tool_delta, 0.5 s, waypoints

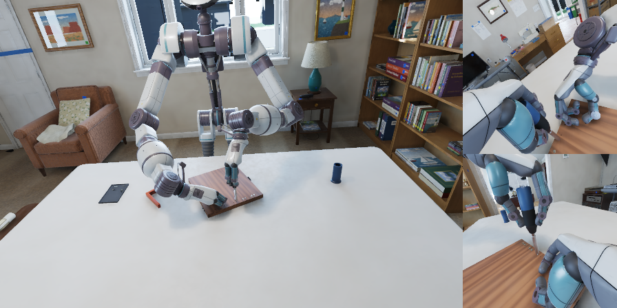R -124 733 898, 34 77 54, 85 0 -53, 0, tips 24 44 134, 27 73 136, 8 54 93. L -41 620 884, -1 100 -3, 21 3 98, 21, tips 21 -37 153, 33 -80 154, 9 -76 154. Base. Camera 760, -4 49 87, 100 9 0

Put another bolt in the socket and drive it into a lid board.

R500500500t500500500i500500500m500500500 L500500507500500500485t505469489i497521492m500509497 B500500500
